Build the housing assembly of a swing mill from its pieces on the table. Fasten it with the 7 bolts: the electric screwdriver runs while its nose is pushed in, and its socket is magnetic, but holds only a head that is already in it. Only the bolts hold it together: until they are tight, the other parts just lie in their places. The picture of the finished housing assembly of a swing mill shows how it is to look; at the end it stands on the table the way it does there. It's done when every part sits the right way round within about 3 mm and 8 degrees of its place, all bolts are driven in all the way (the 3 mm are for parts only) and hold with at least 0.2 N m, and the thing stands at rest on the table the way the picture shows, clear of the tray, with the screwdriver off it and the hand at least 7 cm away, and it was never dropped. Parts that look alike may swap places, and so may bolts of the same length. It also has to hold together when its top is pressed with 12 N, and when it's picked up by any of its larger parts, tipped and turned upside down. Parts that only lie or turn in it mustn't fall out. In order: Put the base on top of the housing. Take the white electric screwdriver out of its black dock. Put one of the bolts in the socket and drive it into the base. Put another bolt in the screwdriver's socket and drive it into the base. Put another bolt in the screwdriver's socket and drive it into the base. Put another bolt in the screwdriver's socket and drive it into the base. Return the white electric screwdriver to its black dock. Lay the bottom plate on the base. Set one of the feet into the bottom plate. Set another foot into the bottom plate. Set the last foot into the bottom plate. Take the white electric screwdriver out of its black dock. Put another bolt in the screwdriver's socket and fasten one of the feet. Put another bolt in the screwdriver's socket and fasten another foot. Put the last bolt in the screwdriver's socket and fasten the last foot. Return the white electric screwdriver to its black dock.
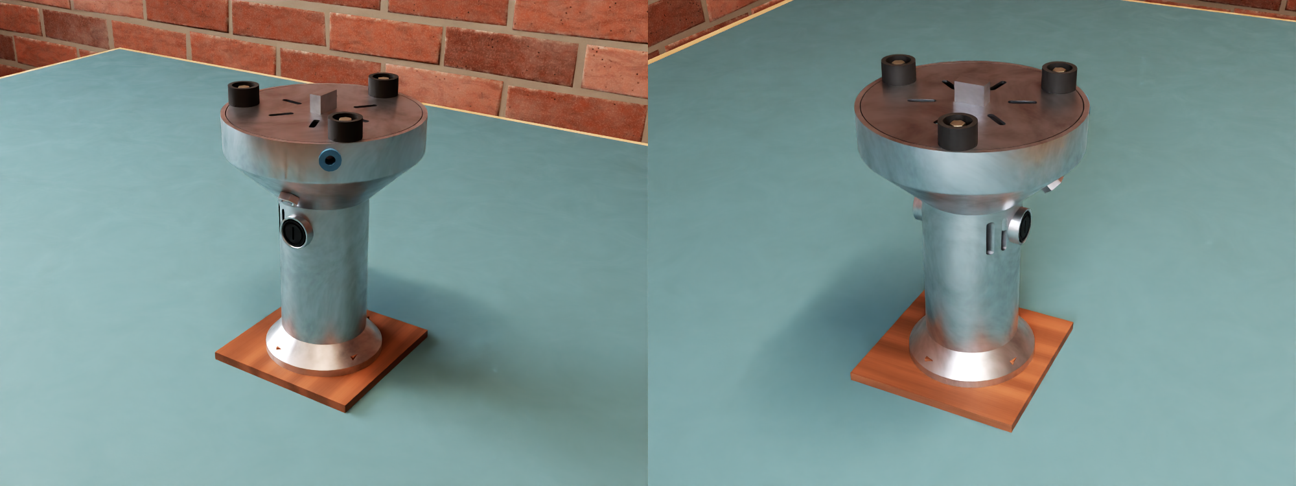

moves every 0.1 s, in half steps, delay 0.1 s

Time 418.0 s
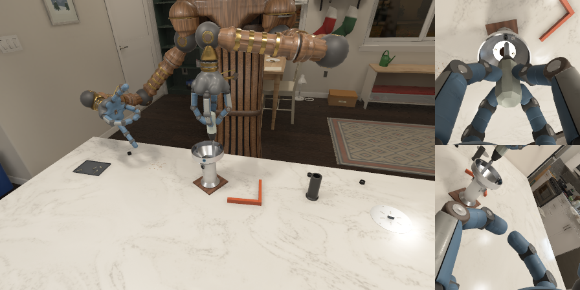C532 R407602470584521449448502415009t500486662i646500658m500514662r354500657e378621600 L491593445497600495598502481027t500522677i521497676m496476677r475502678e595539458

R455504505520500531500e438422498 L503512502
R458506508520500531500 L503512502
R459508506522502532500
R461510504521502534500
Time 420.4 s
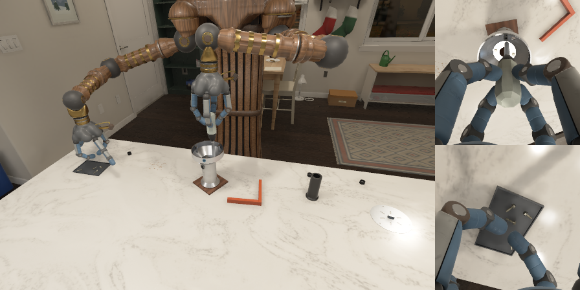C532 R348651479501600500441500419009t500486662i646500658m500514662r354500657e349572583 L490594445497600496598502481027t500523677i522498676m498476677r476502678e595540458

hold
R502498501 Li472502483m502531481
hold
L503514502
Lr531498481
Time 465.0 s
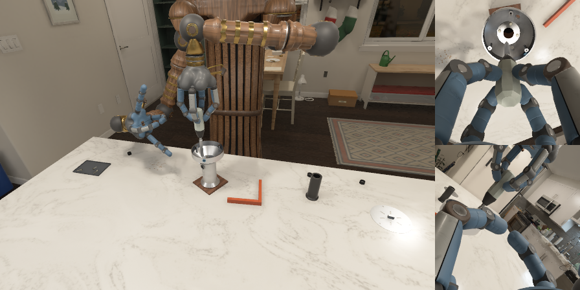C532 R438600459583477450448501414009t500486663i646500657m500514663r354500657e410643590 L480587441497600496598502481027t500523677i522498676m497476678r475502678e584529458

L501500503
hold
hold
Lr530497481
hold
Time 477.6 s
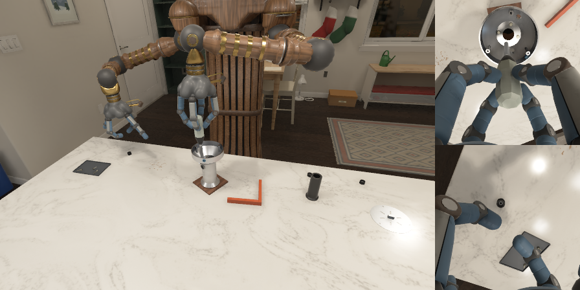C532 R377639505502600499451500413030t500475663i646500657m500525663r354500657e350573605 L479594441497600495598502482027t500522677i520495675m492476677r474505678e583541457

R489560509501500503500e507522507 Lt500480488i475508484m511531481
R498542503 Li473506483m507531481r532495480
R502524501 L504514501m504531481r531496481
R504510501 Li471503482m501531481r530497481
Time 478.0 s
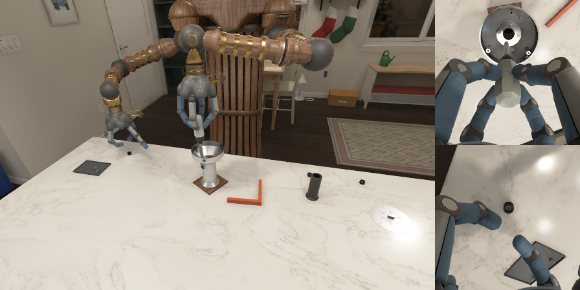C532 R374651507500600500451500413030t500475663i646500657m500525663r354500657e352578608 L479594441497600495598502481027t500522677i522499676m499476677r476500677e583541457

hold
Li471502482r530498481
hold
hold
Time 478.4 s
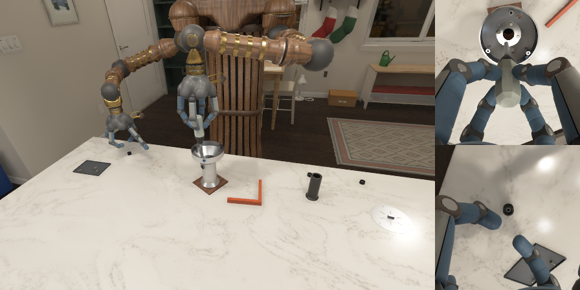C532 R375652507500600500451500413030t500475663i646500657m500525663r354500657e352579608 L479594441497600496598502481027t500522677i522499676m499476677r476501677e583542457

hold
hold
Lm501531481
Li471502482r530498481
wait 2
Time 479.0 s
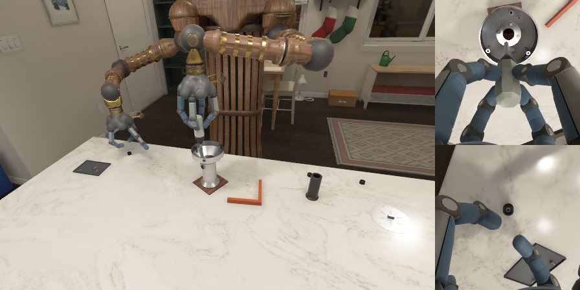C532 R375652507500600500451500413030t500475663i646500657m500525663r354500657e352579608 L479594441497600496598502481027t500522677i522498676m498476677r476501677e583542457

hold
Li471502482m501531481r530498481
hold
Lr530499481
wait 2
Lm501531481
Li471501482
hold
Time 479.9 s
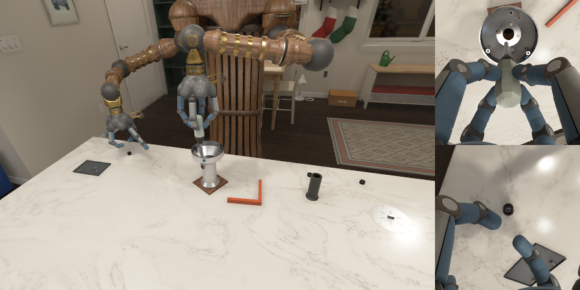C532 R375652507500600500451500413030t500475663i646500657m500525663r354500657e352579608 L479594441497600496598502481027t500522677i522498676m498476677r476501677e583542457

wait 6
Lm501531481
hold
hold
Lr531498481
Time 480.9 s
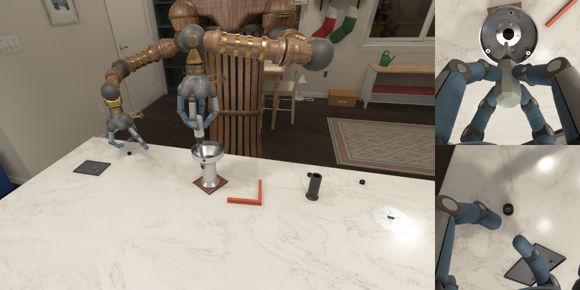C532 R375652507500600500451500413030t500475663i646500657m500525663r354500657e352579608 L479594441497600496598502481027t500522677i522498676m497476677r476502678e583542457

hold
hold
hold
hold
hold
hold
hold
hold
hold
hold
hold
hold
Li472502483
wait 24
Lm501532480
L502498501
L502458501
L502420501r531498480e493440503
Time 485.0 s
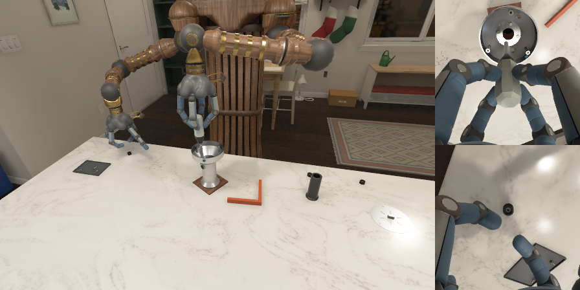C532 R375652507500600500451500413030t500475663i646500657m500525663r354500657e352579608 L479593440497600496598502481027t500522677i522498676m497476677r476502678e583541457

L507398505499500502500e501406506
L523398506e513418509
L547412499e535434512
L571444488e559442517
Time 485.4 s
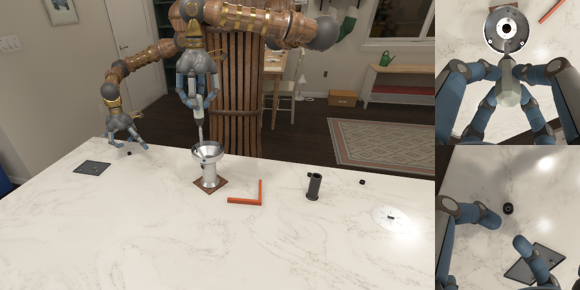C532 R374652507500600500451500413030t500475663i646500657m500525663r354500657e352579608 L482572441497600495598502481027t500523677i522498676m497476677r476502678e584525458

L590470479e577464519
L600498479
L603512481e583516516
L599512483
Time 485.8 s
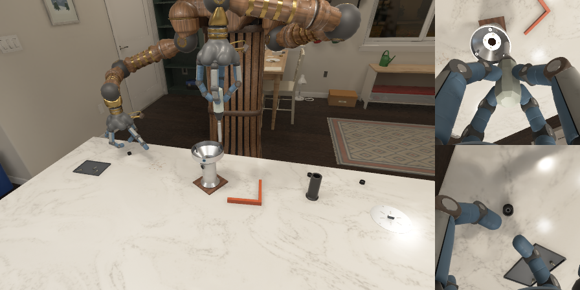C532 R375652507500600500451500413030t500475663i646500657m500525663r354500657e352580608 L501568436496600495598503481027t500523677i522498676m498476677r476502678e601519462

L601514485e579518523
L600516482
L599516481e573520528
L597516479
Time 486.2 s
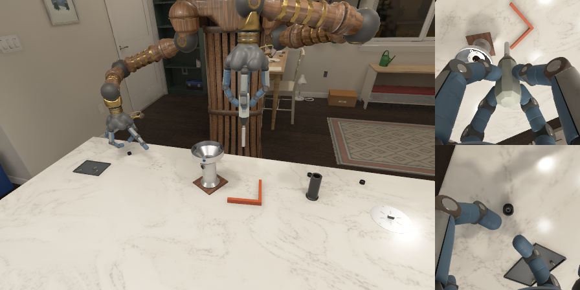C532 R375652507500600500451500413030t500475663i646500657m500525663r354500657e352579609 L522572432496600495598503481027t500523677i522498676m498476677r476502678e619523467

L597514479e565516533
L597514479
L599514481t501480488e561516535
L597514482t501480488r531499480
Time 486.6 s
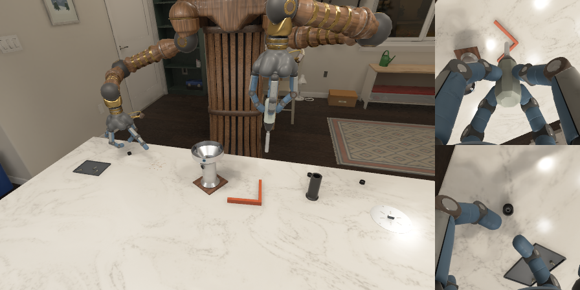C532 R375652507500600500451500413030t500475663i646500657m500525663r354500657e352580608 L543576427496600496598503481027t500523677i522498676m498476677r476502678e635527475

L595516483t501480488e553516536
L593516482t501480488
L594512480t501480488e544516538
L593514482t501480488
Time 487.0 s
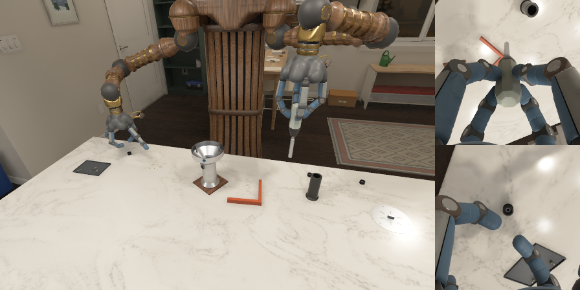C532 R375652507500600500451500413030t500475663i646500657m500525663r354500657e353579609 L564580423496600496598503481027t500523677i522498676m497476677r476502678e648531484

L591514485t501480488e538514536
L580516487t501480488
L565524491t501480488
L546528493t501480488
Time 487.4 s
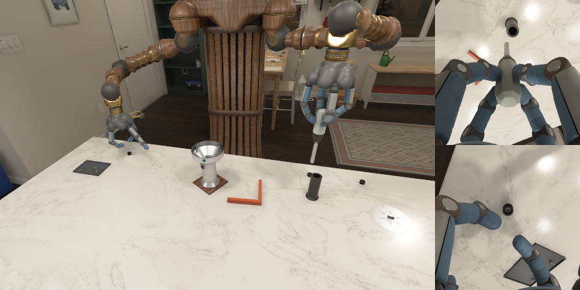C532 R375651507500600500451500413030t500475663i646500657m500525663r354500657e352580608 L582584419496600496598503481027t500523677i522498676m497476677r476502678e657535493

L524528497t501480488e507514507
L507520500t501480488
L501508503498502499500t501480488
Lt501480488
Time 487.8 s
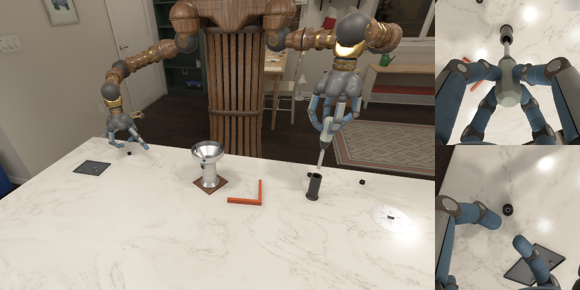C532 R375652506500600500451500413030t500475663i646500657m500525663r354500657e352580608 L587590418496600496598503481027t500523677i522498676m497476677r476502678e660539495

L501496503500500500500t501480488
Lt501480488
Lt501480488
Lt501480488
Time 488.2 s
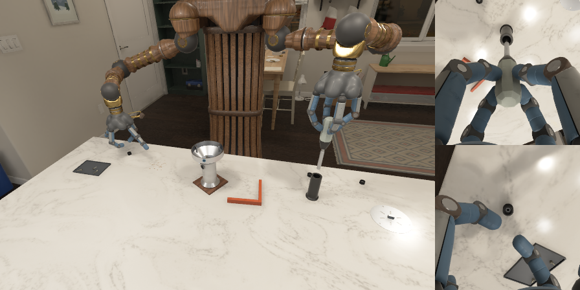C532 R375652507500600500451500413030t500475663i646500657m500525663r354500657e352580608 L587590418497600496598503480027t500523677i522498676m497476677r476502678e660539495

Lt501480488
Lt501480488
Lt501480488
Lt501480488r532498480
Lt501480488
Lt501480488
Lt501480488
Lt501480488
Lt501480488
Lt501480488
Lt501480488
Lt501480488
Lt501480488
Lt501480488
Lt501480488
Lt501480488
Lt501480488
Lt501480488
Lt501480488
Lt501480488
Lt501480488
Lt501480488
Lt501480488
Lt501480488
Lt501480488
Lt501480488
Lt501480488
Lt501480488r532498479
L501500503t501480488
L502514501t501480488
L502532501t501480488
L501552503t501480488
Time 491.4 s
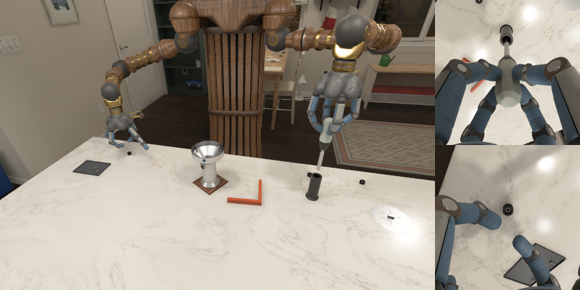C532 R375652507500600500451500413030t500475663i646500657m500525663r354500657e352580608 L587592418497600496598502480027t500523677i522498676m497476677r476502678e660540495

L501566503498500499500t501480488e500536500
L501574503t501480488
L499574504t501480488e499542502
L501570503t501480488
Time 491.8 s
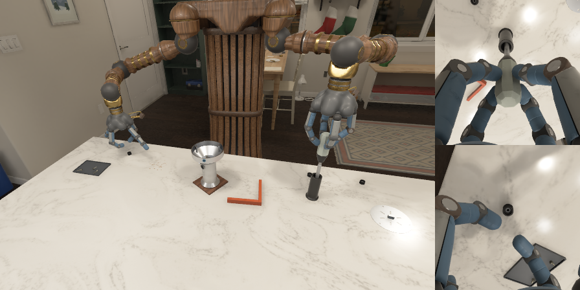C532 R375652507500600500451500413030t500475663i646500657m500525663r354500657e352581608 L587606418497600495598502480027t500523677i522498676m497476677r476502678e660548496

L501562503t501480488
L501546503t501480488e497526501
L502528501t501480488
L501516503t501480488
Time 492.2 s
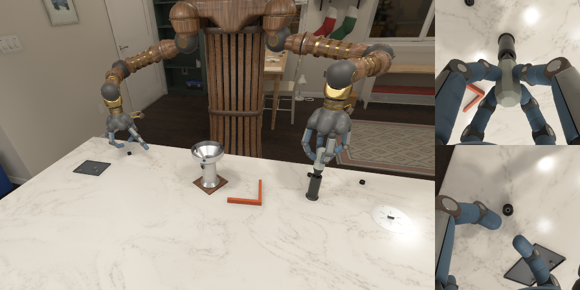C532 R375652507500600500451500413030t500475663i646500657m500525663r354500657e352580608 L587620418497600495598502480027t500523677i522498676m497476677r476502678e660556497

L499510504t501480488
Lt501480488
Lt501480488
L502498501t501480488
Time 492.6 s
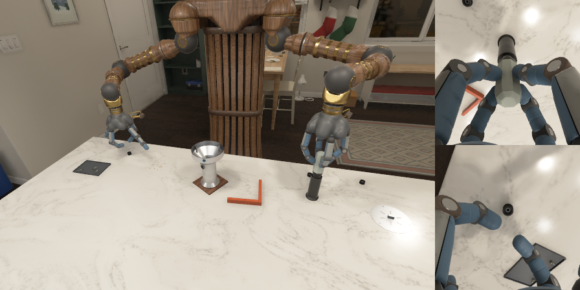C532 R375652507500600500451500413030t500475663i646500657m500525663r354500657e352580608 L587623418497600495598502480027t500523677i522498676m498476677r476502678e660557497

Lt501480488
Lt501480488m500531480
Lt501480488
Lt501480488
Lt501480488
Lt501480488
Lt501480488
L501500503t501486492i480501489m500523487r523499486
Lt500496498i494500497m500507497r507500497
Lt500501500i501500500m500499500r499500500
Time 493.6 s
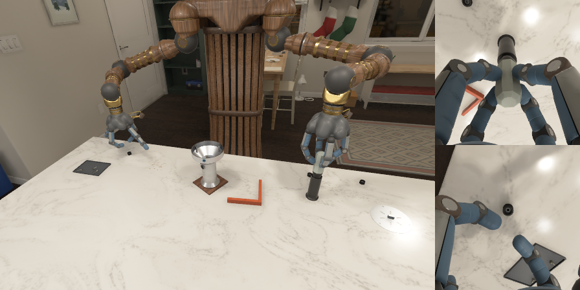C532 R375652507500600500451500413030t500475663i646500657m500525663r354500657e352580608 L587623418497600495598502480028t500523677i522498676m497476677r475502678e660557497

Lt500501500i501500500m500499500
Lt500501500i502500500m500498500r499500500
Lt500502500i502500500m500498500r498500500
Lt500507500i507501501m501494500r494499500
Lt500514500i515501501m502487500r486498500
Lt500513501i514502502m502488501
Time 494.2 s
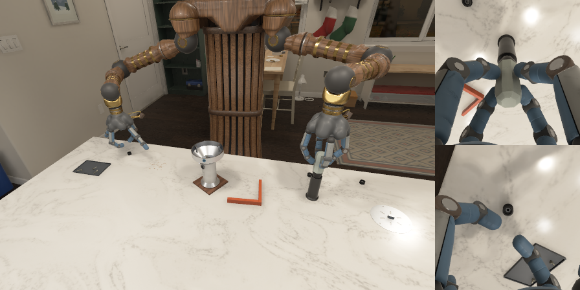C532 R375652507500600500451500413030t500475663i646500657m500525663r354500657e352580608 L587623418497600495598502480034t500526678i525498676m497472678r472502678e660557497

hold
Lm501496501
hold
L502494501i501500500
